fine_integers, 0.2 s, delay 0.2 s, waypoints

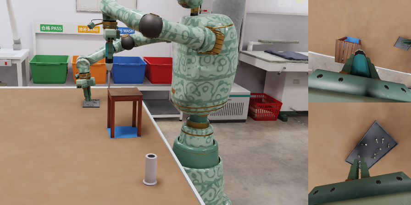R 580 -280 39, -13 12 -98, -69 -72 0, 7. L 492 96 353, 0 0 -100, 2 -100 0, 34. Base. Camera 620 1620 588, -21 -94 -28, -98 21 5
57989,-28040,3864,-28434,11418,2510,739,49174,9607,35330,31407,310,-67,3399,0,0,0

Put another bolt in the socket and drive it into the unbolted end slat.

57793,-27998,2864,-28465,11345,2455,869,49174,9607,34930,31455,269,-130,0,1,-50,0
